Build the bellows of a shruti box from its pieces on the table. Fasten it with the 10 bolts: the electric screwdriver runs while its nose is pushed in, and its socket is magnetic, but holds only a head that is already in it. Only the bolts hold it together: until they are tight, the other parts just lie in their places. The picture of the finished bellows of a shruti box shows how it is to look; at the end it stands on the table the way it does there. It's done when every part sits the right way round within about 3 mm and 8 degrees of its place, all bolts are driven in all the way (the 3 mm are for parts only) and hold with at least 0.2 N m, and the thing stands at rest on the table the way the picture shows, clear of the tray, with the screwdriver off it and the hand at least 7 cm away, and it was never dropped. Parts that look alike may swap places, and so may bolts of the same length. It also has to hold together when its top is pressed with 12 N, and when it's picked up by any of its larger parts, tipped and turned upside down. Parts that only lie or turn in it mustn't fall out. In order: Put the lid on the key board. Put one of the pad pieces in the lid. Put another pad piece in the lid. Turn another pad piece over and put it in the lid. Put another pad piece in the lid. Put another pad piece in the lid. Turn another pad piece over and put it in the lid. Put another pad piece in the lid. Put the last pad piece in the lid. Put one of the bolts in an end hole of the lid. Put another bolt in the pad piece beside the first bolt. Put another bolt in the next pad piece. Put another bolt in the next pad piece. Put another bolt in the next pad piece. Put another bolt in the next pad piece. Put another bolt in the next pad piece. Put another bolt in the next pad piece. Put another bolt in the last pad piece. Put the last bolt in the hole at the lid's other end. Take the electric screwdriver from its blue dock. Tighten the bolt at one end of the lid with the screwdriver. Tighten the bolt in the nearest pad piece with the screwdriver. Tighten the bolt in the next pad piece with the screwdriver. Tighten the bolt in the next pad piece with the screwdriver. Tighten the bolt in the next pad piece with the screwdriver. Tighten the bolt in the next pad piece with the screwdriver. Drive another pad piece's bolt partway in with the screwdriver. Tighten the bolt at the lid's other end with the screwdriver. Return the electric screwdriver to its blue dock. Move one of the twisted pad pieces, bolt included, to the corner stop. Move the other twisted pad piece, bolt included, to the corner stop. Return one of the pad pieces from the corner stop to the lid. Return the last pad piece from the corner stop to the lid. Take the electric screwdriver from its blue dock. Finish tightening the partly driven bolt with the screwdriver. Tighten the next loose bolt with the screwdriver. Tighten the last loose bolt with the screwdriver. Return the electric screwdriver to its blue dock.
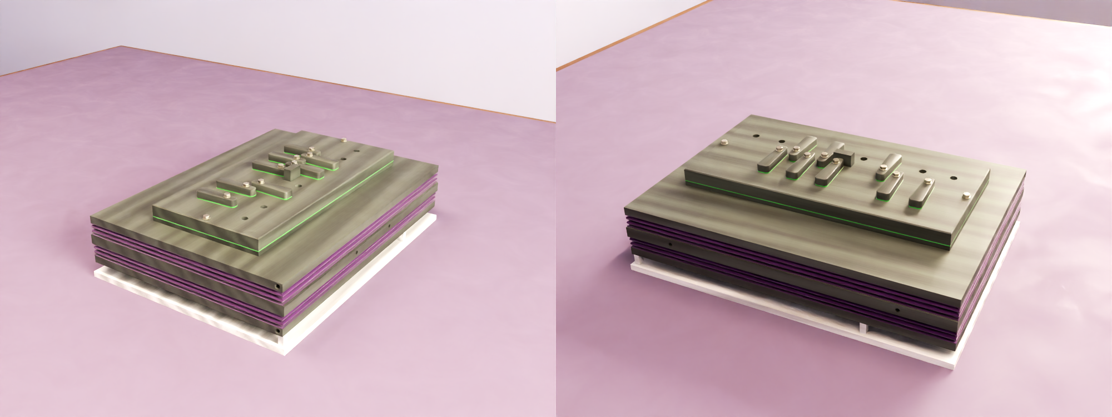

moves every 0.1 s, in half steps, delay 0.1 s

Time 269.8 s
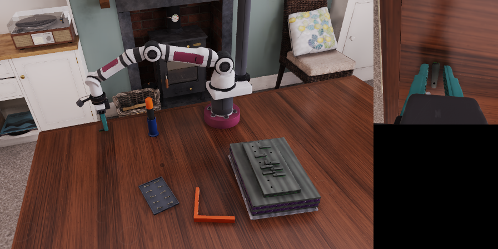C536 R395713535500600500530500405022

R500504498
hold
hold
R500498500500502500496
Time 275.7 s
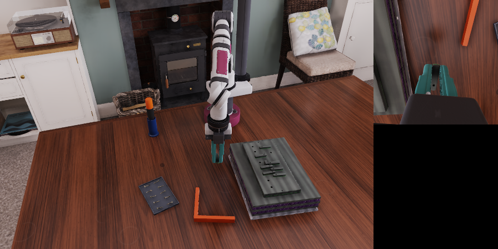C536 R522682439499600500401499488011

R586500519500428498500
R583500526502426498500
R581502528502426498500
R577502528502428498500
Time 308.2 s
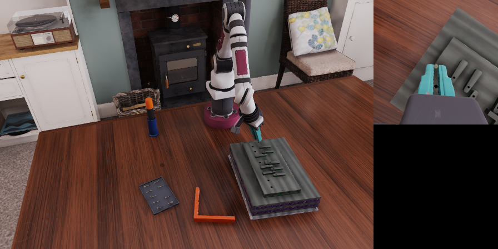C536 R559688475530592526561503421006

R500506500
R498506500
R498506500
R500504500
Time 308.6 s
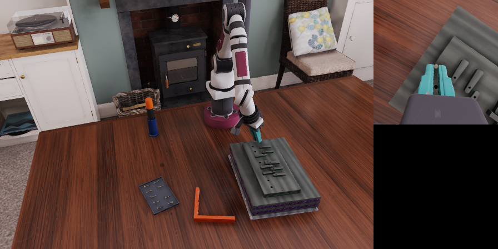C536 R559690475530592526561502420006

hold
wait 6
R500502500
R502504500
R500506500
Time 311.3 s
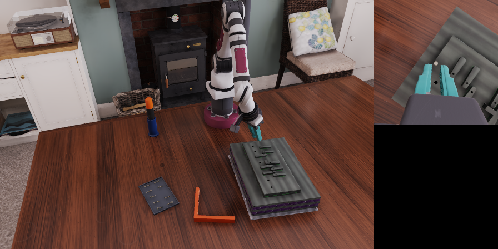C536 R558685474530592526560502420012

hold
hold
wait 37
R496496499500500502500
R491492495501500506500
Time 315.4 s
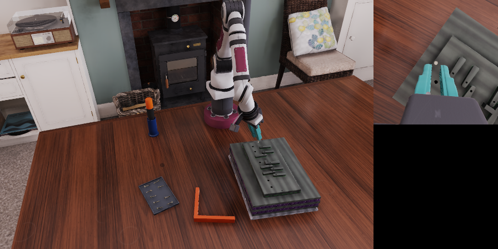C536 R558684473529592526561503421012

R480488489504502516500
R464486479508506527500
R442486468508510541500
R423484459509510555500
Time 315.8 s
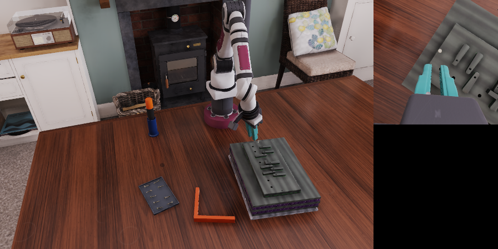C536 R550682469513595529555518419012

R408484456508510562500
R398484453504510564500
R394490454498508565500
R392498456492504564500
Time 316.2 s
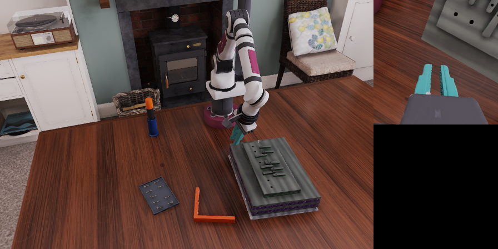C536 R526679458467589532532543415012

R394506456485500559500
R396510457482496555500
R397516461479492550500
R397522465475490544500
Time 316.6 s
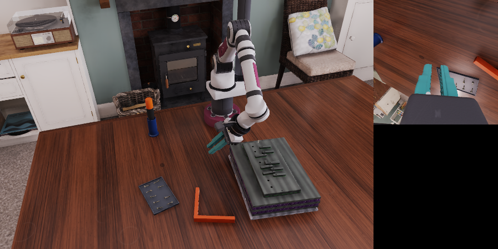C536 R506681450439576522519541411012

R396528468472488539500
R398532469473484533500
R402536471472482527500
R405540472469480521500
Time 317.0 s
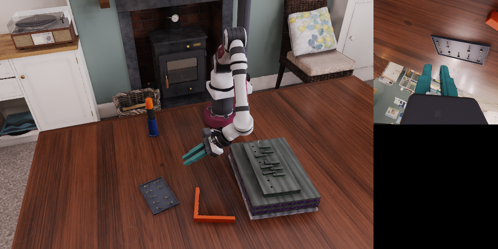C536 R481689443420559499520525405012

R409542476470478515500
R416542479473478510500
R424544481475480506500
R435546484478482501500
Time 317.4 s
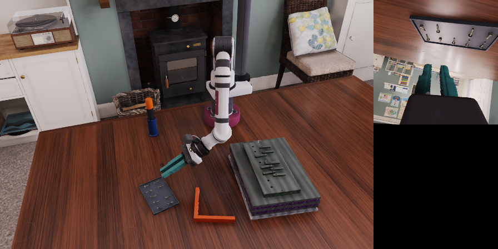C536 R463698438418552476532508406012

R452544489484484500500
R469538497490488500500
R484528500494494499500
R492518501
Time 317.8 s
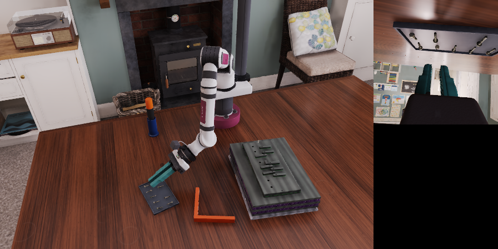C536 R457705437420550467538501408012

hold
hold
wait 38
R500502500
R500506500
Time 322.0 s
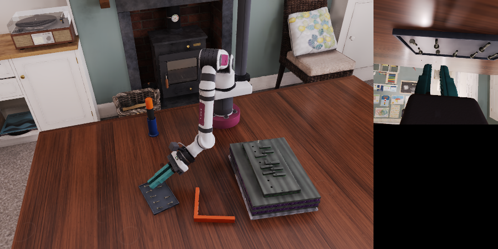C536 R457706437420550467538501408012

R498512498
R496518499500502500500
R496518499500504500500
R498516500
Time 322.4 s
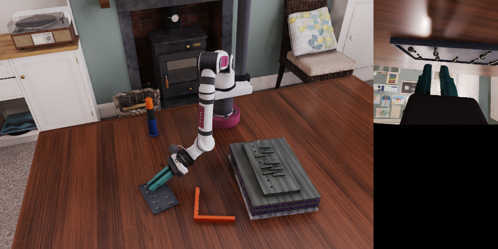C536 R456709436419550468537501407012

R498514500
R498510498
R500508500
R502504500
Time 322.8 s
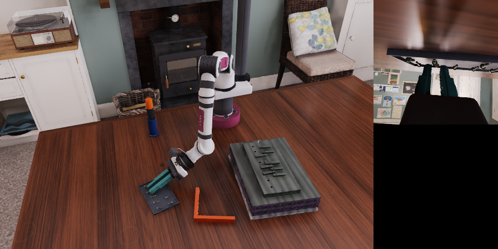C536 R456712436419550469537501407012

hold
R500502500
R500502500500500500488
hold
hold
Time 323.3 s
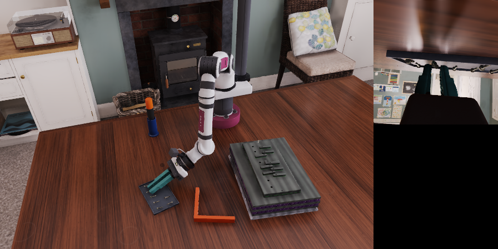C536 R456712436419549469537501407007

hold
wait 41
R500500500
R502494500
R506482499502502500500
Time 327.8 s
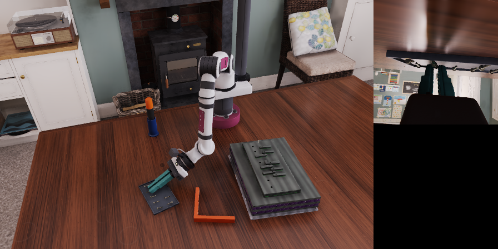C536 R456711436419550469537501407006

R516470501504506499500
R529460504508508501500
R547452503512512502500
R563446504516518500500
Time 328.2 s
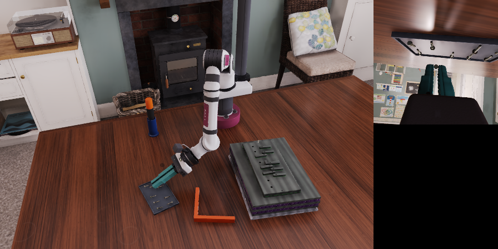C536 R463703437417551476532506405006

R576444510522522497500
R583446515525522494500
R588448517526520488500
R592452518526518482500
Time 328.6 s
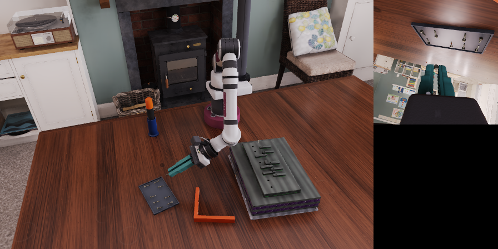C536 R483689440419558500517523404006

R598456521527518478500
R603460524528516471500
R603466526525514466500
R604470528524512460500
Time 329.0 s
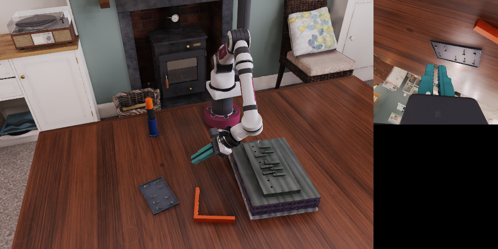C536 R502682445431571517514536408006

R608476530523508454500
R612482533520504448500
R615490539515500443500
R614496541511496438500
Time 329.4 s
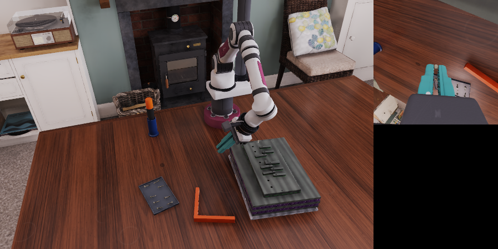C536 R529678453465589530530541414006

R613500539508492432500
R613504539503488429500
R605508538495486430500
R589512537492488436500
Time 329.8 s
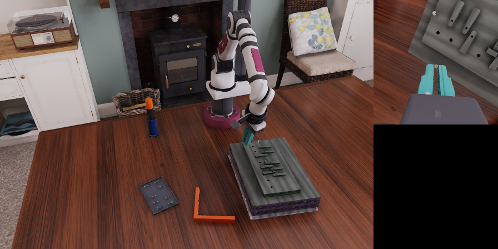C536 R552679462508595529554520418006

R569516530492490449500
R548520521494492464500
R526522512497496478500
R511522504
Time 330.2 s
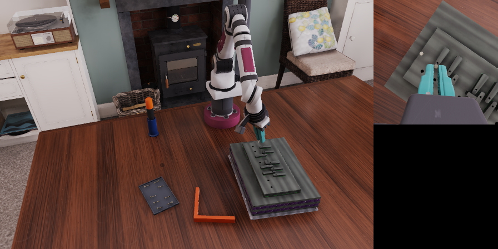C536 R561683466529592527560504420006

R504518499497500496500
R500512500
hold
hold
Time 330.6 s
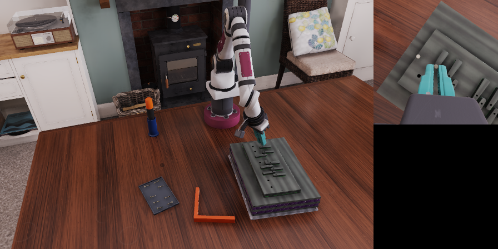C536 R561685466529592526560503420006

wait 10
R500502500
R500504500
R500506500
R500508500
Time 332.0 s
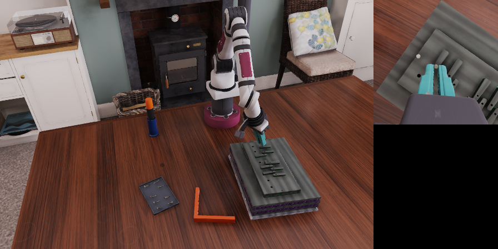C536 R561686466529592526560503420006

R500506500
R500506500
hold
R500502500
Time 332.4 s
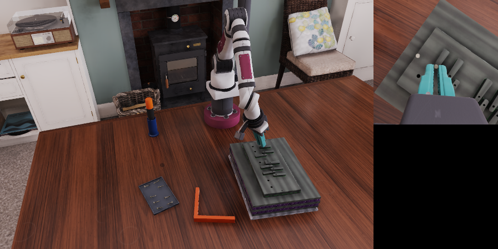C536 R561688466529592526560503420006

R500502500
hold
hold
hold
